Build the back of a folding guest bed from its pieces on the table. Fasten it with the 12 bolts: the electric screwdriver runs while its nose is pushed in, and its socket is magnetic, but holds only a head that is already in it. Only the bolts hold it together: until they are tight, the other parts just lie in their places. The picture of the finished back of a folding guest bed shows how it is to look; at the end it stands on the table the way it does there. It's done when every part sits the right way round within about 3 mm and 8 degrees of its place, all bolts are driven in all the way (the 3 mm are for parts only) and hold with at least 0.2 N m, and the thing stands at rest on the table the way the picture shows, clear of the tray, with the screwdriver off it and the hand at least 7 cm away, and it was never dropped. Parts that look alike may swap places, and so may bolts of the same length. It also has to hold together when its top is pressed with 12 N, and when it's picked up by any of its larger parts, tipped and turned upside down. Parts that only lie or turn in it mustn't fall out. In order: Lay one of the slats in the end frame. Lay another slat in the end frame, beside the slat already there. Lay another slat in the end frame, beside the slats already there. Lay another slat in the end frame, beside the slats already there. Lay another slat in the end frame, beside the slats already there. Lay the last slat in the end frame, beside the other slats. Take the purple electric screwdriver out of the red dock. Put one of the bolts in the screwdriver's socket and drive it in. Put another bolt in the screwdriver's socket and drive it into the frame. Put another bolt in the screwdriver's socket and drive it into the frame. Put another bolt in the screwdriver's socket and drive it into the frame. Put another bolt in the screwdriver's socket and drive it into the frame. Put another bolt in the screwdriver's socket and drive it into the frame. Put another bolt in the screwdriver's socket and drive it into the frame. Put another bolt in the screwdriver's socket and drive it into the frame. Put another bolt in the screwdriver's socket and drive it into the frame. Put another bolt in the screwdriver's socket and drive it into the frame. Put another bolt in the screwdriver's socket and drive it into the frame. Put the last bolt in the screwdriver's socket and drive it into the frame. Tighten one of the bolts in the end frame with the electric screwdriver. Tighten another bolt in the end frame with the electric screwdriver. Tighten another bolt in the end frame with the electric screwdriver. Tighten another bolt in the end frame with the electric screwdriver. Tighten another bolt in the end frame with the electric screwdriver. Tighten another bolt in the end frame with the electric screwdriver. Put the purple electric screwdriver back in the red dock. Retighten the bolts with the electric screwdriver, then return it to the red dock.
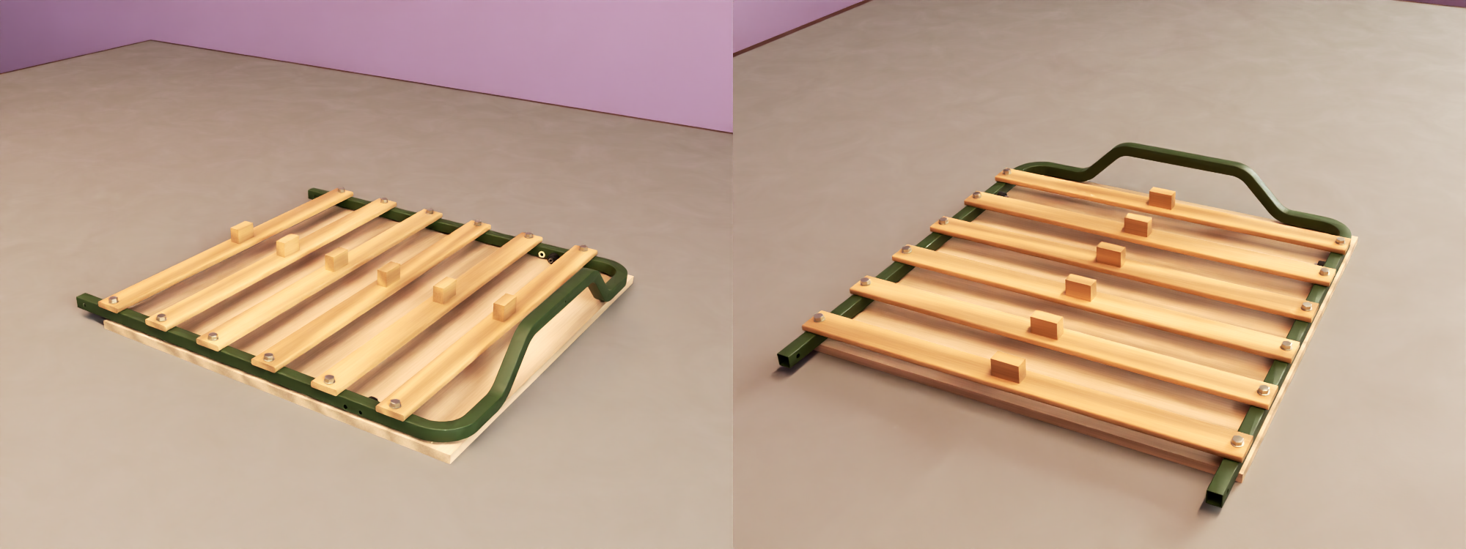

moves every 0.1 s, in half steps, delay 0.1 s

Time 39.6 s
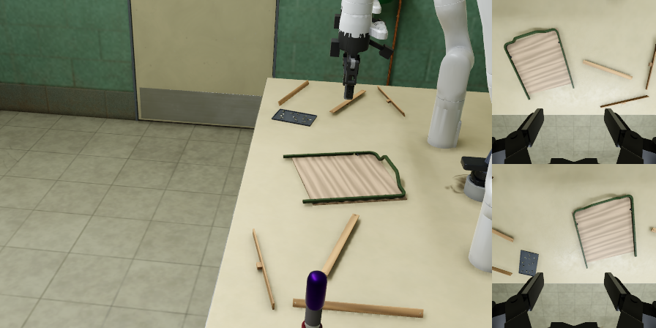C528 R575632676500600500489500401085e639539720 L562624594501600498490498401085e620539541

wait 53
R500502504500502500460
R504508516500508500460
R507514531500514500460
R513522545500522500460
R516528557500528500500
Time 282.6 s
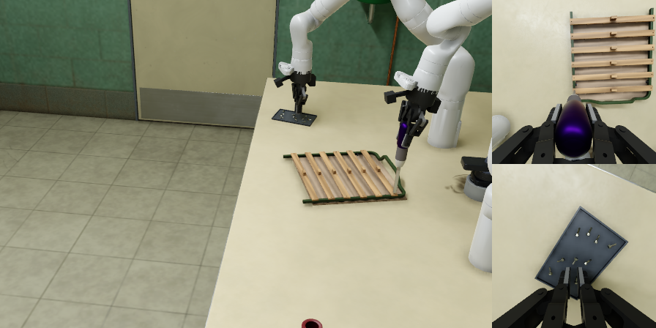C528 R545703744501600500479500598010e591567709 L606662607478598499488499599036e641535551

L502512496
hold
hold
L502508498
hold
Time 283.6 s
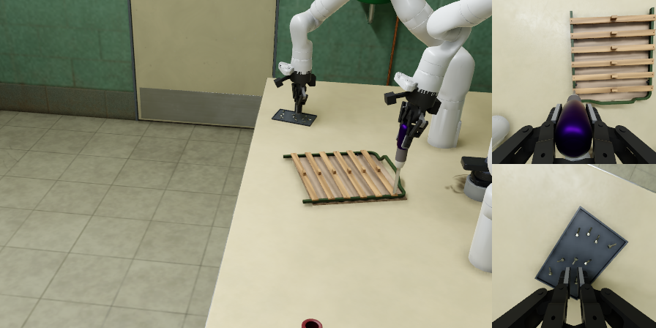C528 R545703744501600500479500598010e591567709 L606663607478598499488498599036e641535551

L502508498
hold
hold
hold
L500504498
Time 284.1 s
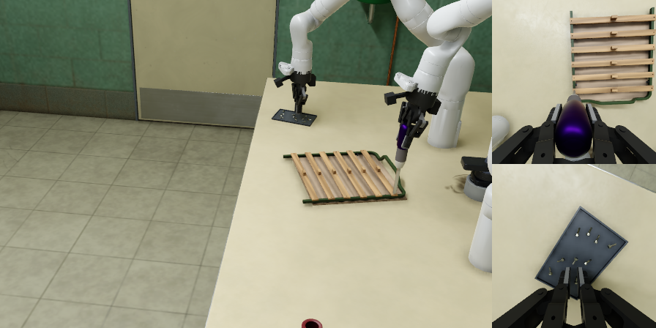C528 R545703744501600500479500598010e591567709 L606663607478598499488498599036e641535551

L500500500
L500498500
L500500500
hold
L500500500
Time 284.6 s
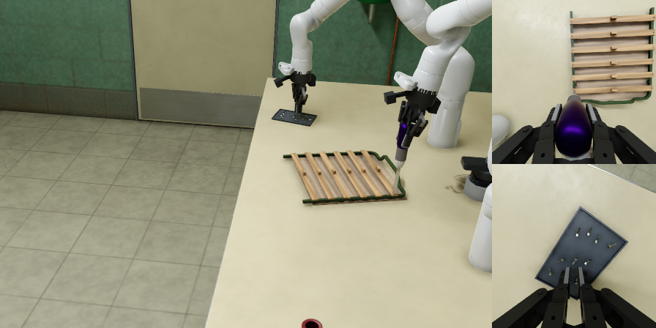C528 R545703744501600500479500598010e591567709 L606662607478598499488499599036e641535551

hold
hold
hold
hold
hold
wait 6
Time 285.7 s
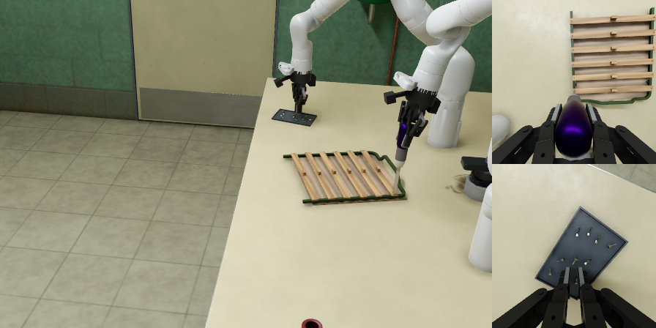C528 R545703744501600500479500598010e591567709 L606662607478598498488499599036e641535551

hold
hold
hold
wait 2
R500498500 L500500502
R500490500500498500500 L499502508494500499500
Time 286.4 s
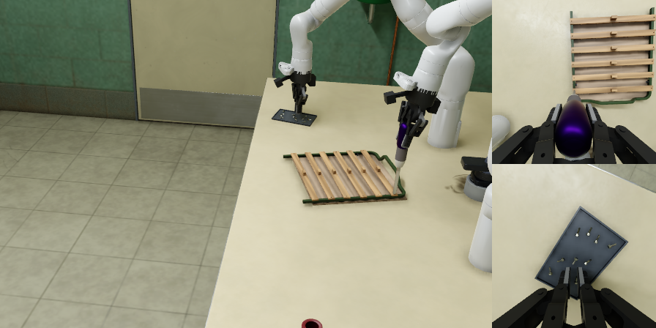C528 R545703744501600500479500598010e591567709 L606662607478598498488499599036e641535551

R498486502500490500500 L496502521486500498500
R496490504500480500500 L492504537475500497500
R498496504500472500500 L491508551467500495500
R496496504500468500500 L492512557463500496500
R496496502500464500500 L496514555465500496500
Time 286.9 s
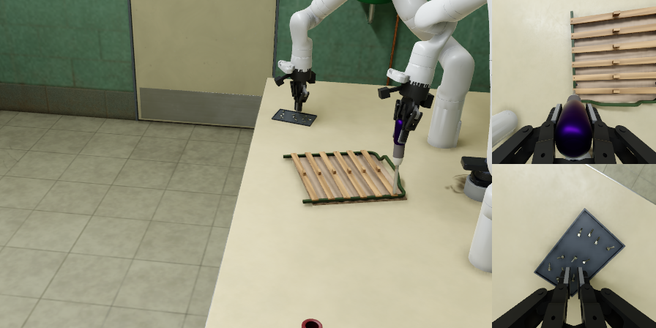C528 R545701745501600500466500594010e592566711 L604663615481596481488517598036e633540569

R496498504500464500500 L495516551467500495500
R496496504500464500500 L495514545474500497500
R496496504500464500500 L495508529484500498500
R498496504500464500500e503498510 L498500514494500499500
R498496504500464500500 L499492508
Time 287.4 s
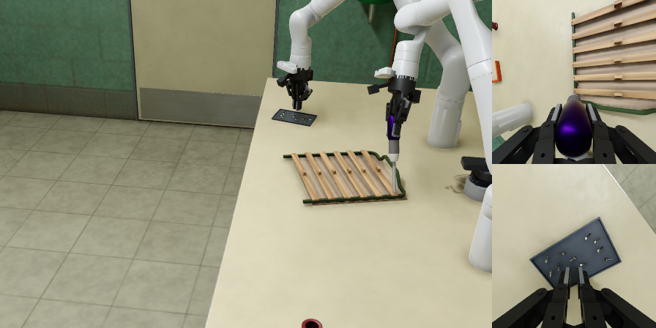C528 R543700745501600500439500579010e594565715 L603666626484588456489543590036e625556597

R496496504500464500500 L499484510
R497498506500464500500 L497474512
R496498504500464500500 L495464513
R496496504500464500500 L493454509502500500500
R497496506500464500500 L485448510510500501500
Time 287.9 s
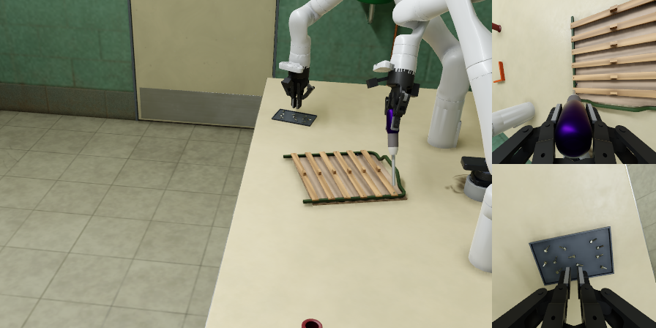C528 R543700746501600501414500551010e595565719 L602661630485588454489544589036e625556598

R496498504500464500500 L470448519522500502500
R496498502500464500500 L457450533530500501500
R496498504500464500500 L450454538534498500500
R496498504500464500500 L448456538536498500500
R496496504500464500500 L444458536536500502500
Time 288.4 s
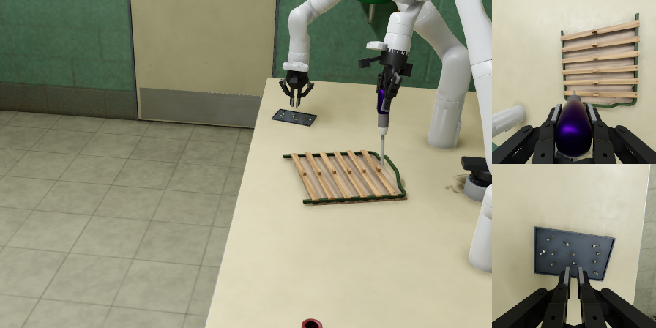C528 R542699747500600501402500519010e597564724 L594648636484595473488525596036e625549586

R496496502500464500500 L444458536538500502500
R499496506500464500500 L446458536538498502500
R498496504500464498500e503502512 L446458538538498502500
R498498504500464498500 L446460540538500500500
R498500504500464500500 L446460536536500500500
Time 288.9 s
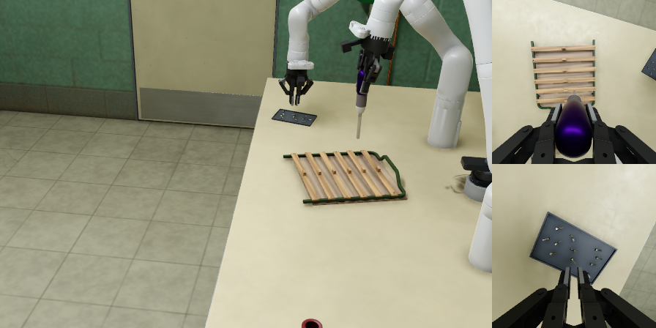C528 R541698748500600501401500485010e598564728 L579638646483598507487491599036e624543571

R497498506500464500500 L449460532532500503500
R496494504500464500500 L459464529528498501500
R496496504500464500500 L472476519520498500500
R497498506500464500500 L483486512514500500500
R496498504500464500500 L493492507
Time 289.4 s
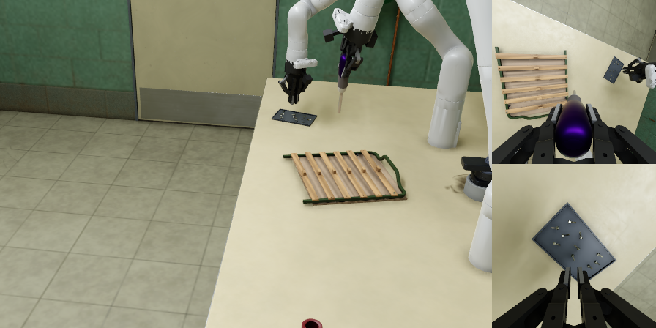C528 R541697749500600501412501453010e599565732 L567629653483593532486466593036e621541563

R498504504498468500500
R500518502500476500500e493510509
R500530502500484500500
R500532496
R500526502
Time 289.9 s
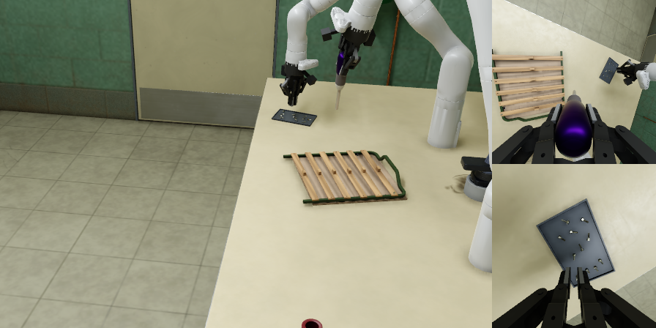C528 R540700750500600501427500431010e599567736 L566628654483592535487463592036e621541562

R500514498
hold
R500500500
hold
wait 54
R500506500
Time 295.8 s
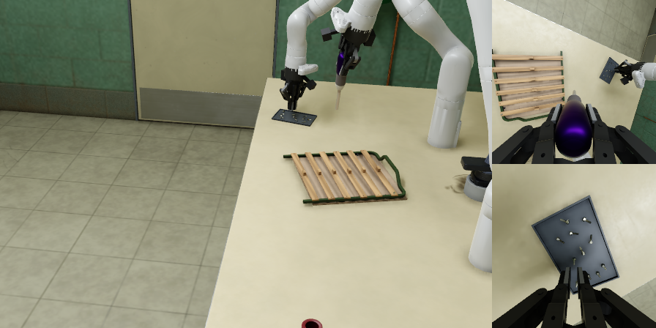C528 R540704750499600501428500431010e597568737 L566629654483592535487463592036e621541562

R500514500
R502518500
R502516502
R500512502
R500512502
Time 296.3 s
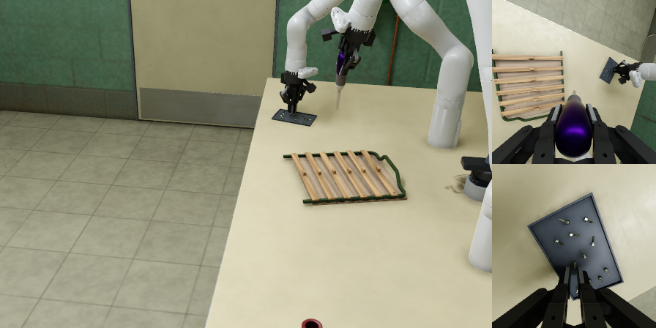C528 R540707750500600501428500431010e596570738 L566629654483592535487463592036e621541562

R498510500
R498508500
R498506500
R500504500500500500495
R500504500500500500495
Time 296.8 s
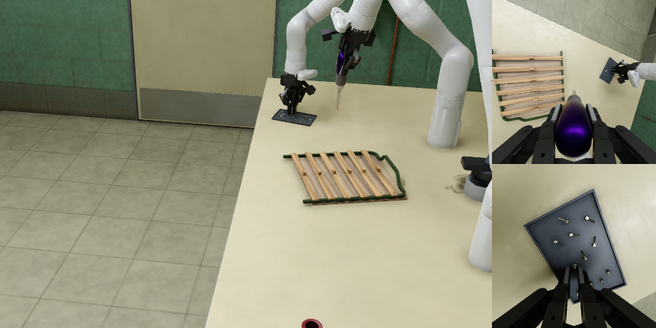C528 R540709750500600501428500431010e595571738 L566629654483592535487463592036e621541562

R500504500500500500491
R500498500
hold
R500504500
hold
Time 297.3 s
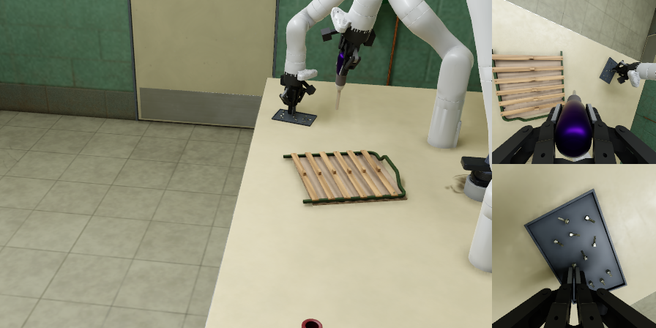C528 R540709750500600501428500431002e595571738 L566629654483592535487463592036e621541562

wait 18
R500498500
R502484498
R504466496498500498500
R505450489496502496500
R512450477491506491500
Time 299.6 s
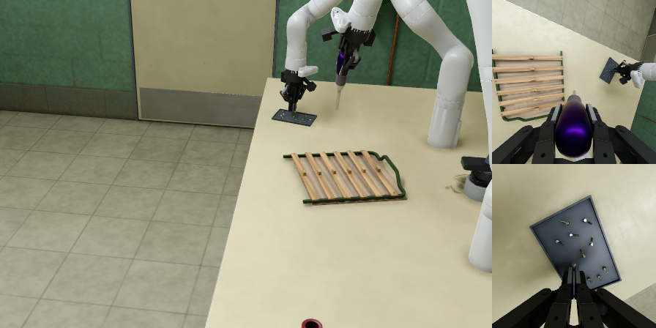C528 R541704750500600500427500431002e597569738 L566629654483592535487463592036e621541562

R521460455482510486500
R528474443478514480500e494506505
R532484440473514477500
R531488436471514477500
R533488436473516477500
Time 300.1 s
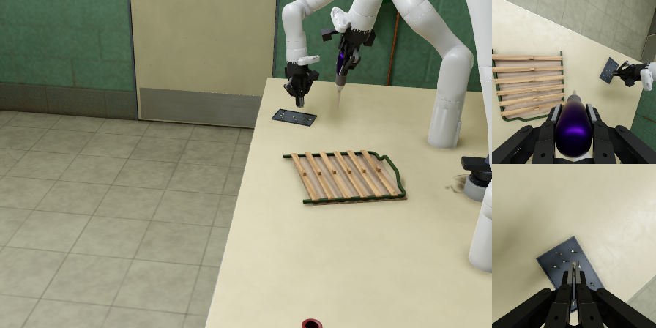C528 R546695738512598484421500438002e598568738 L566629654483592535487463592036e621541562

R533486434473516477500
R534488438473516477500
R536490440471516477500
R534488438472516479500
R534488438474516479500e490524517
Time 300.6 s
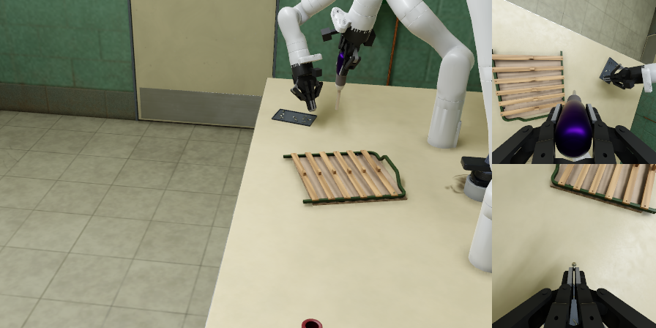C528 R556691720528585456413504451002e596574743 L566629654483592535487463592036e621541562

R536490438473516477500
R534488438473516477500
R532488440471516477500
R530488442474514479500 L501500506
R528488447476514480500 L502504520
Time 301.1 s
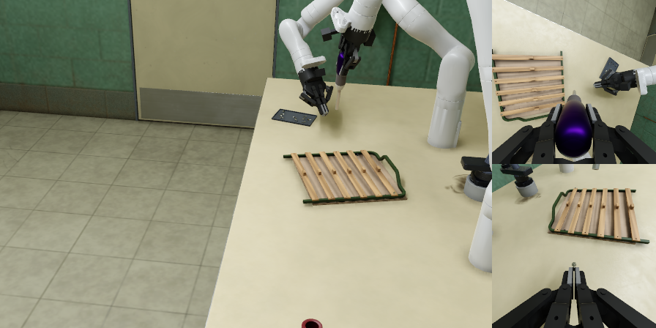C528 R565687703536565433408512462002e593580749 L566629654483592535487463592036e621541562

R523488455480512486500 L504510540
R517494470487508489500 L506512558
R510498483493504493500 L507518566
R505498491 L511526561
L507532548
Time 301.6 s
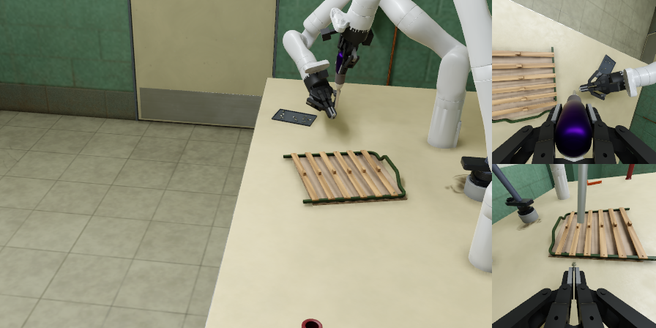C528 R570685694537552423407518468002e593584753 L568633667483592535487463592036e618545571

L501526532
L500518516
hold
L500500500
hold
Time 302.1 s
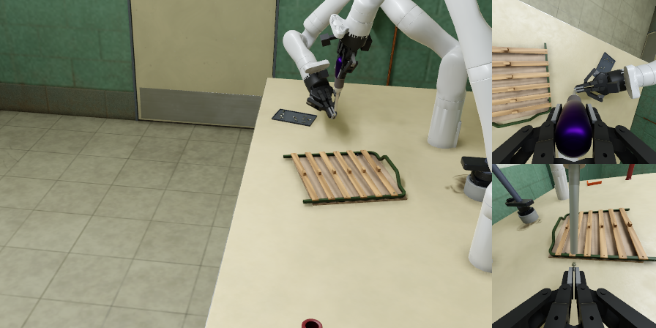C528 R570685694537552423407518467002e593584753 L568638673483592535487463592036e616548578

hold
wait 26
L500500502
L501506506
L501510508
L501512508
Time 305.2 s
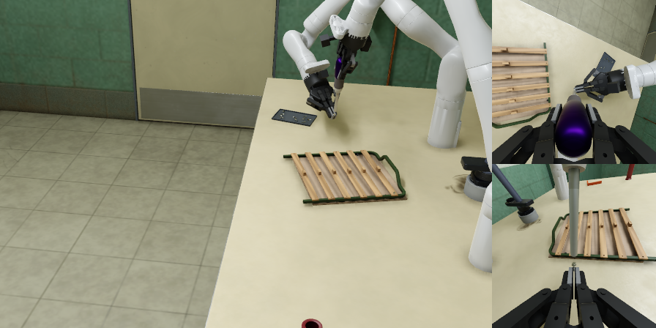C528 R570685694537552423407518467002e593584753 L568639674483592535487463592036e616548578

L501508506
L501508506
L500504504
L500502502
L500502500
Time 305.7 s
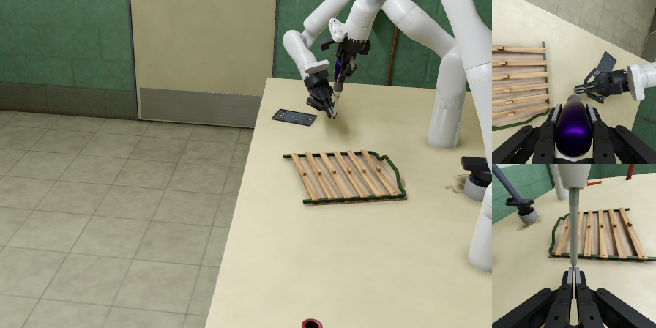C528 R570685694537552423407518467002e593584753 L568642675483592535487463592036e615549580

L500502500
R500498500
R500498500498500500500 L500500504
L498500504
hold
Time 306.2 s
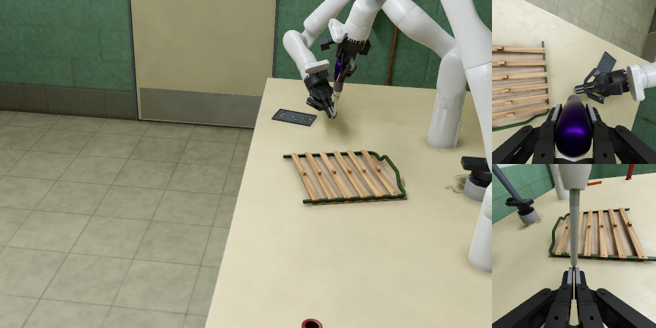C528 R570685694537552423407518467002e593584753 L568642676483592535487463592036e615549580

L500502498
R500498498 L500502496
L502502496
hold
L504500500
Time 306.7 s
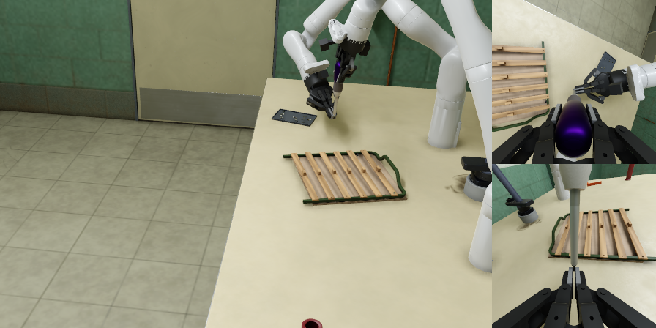C528 R570685694537552423407518467002e593584753 L568642675483592535487462592036e615549580

L504498502
L504498504
L503498506
hold
L498500504
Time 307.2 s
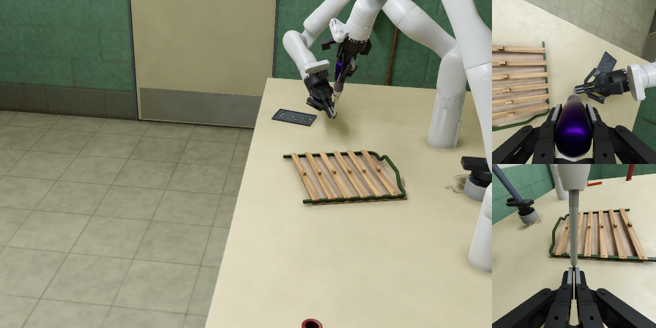C528 R570685694537552423407518467002e593584753 L569642676482592534487463592036e615549580

hold
L498500500
hold
L500500500
hold
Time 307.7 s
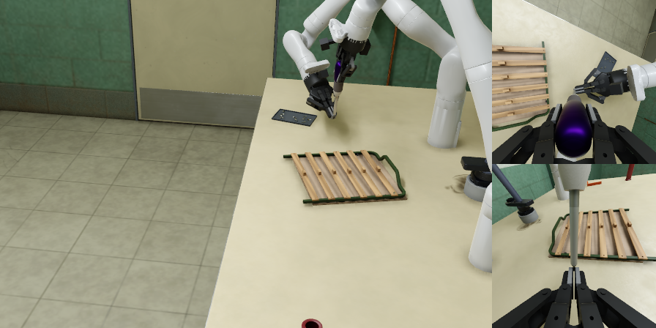C528 R570685694537552423407518467002e593584753 L568642676483592534487463592036e615550580

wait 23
L500500500502504502500
L502502500503516508500
L502502502503528512500
L500500502501532512500
L498500500501532512500
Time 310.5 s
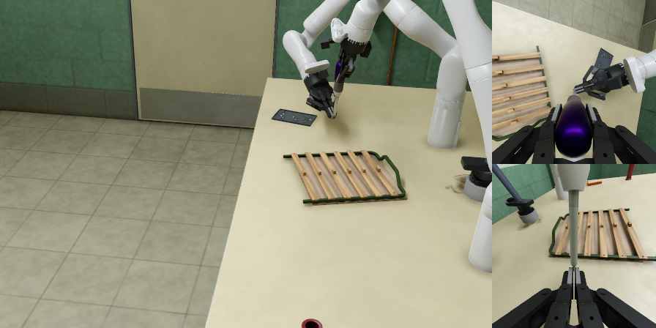C528 R570685694537552423407518467002e593584753 L569642676482591538503462592036e615549578

L500500500503532512500
L500500500503532512500
L500498500503532512500
L500498502501530512500
L500498502501530512500
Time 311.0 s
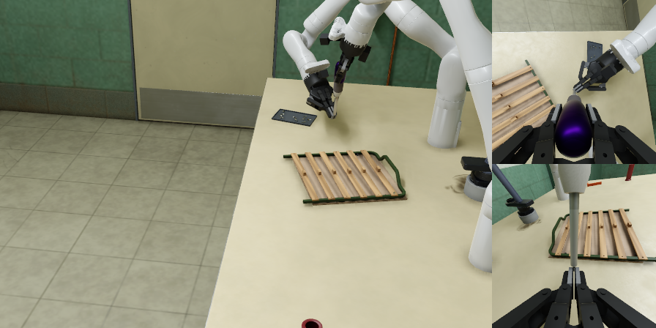C528 R570685694537552423407518467002e593584753 L568642676484588544531463587036e612548574

L500498500501532512500
L500500498503532512500
L502498500503532512500
L500498502501532512500
L500498500501532510500e470508481
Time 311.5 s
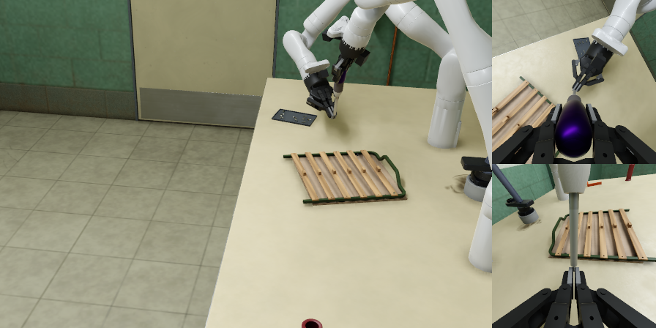C528 R570685694537552423407518467002e593584753 L569642676487586549559467574036e608548569

L500498500501530510500
L500498500503532512500
L500498502501532512500
L500498500501526508500
L500500500502514504500
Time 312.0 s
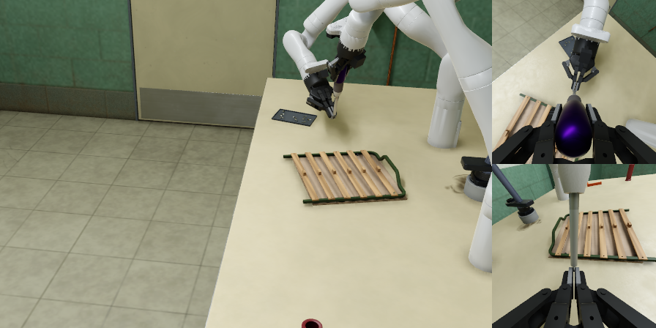C528 R570685694537552423407518467002e593584753 L569642676492584553581475552036e602550565

hold
hold
hold
hold
hold
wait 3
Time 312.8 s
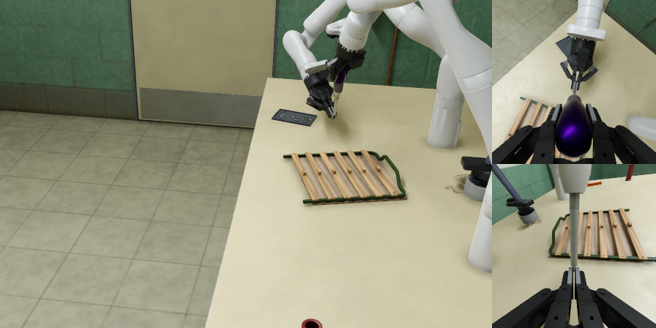C528 R570685694537552423407518467002e593584753 L569642676493584554585477547036e600550564

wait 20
R500500500500500500514
R500500500500500500509
hold
L498498498500500500500
hold
hold
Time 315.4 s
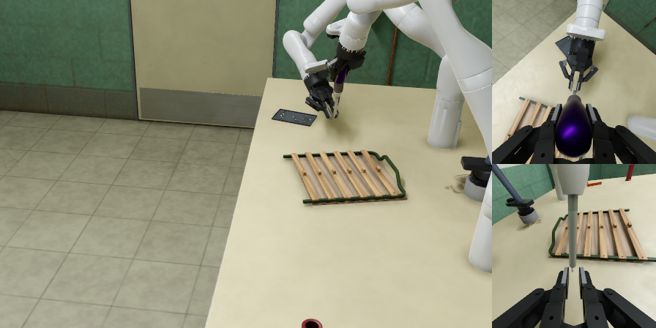C528 R570685694537552423407518467015e593584753 L569642676494584554585476547036e600551564

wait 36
R497496506 L500490498
R492490519500502500496 L499478494
R487486532504506500500 L505470489498500502500
R484486538508510497500 L515476488492500501500
R482492536513518495500e513478493 L535498492486500502500
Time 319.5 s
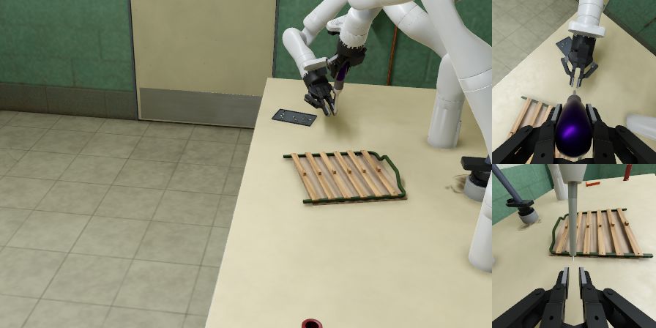C528 R568683697536553423407518469011e594584754 L569639675493584553585477547036e602549563

R482504534519524492500 L552522496478500502500
R483508530521528494500 L570536500472500505500
R485510528521530494500 L579540502468500505500
R481508532523530493500 L577542502468500503500
R483508530523528491500 L567546503472500503500
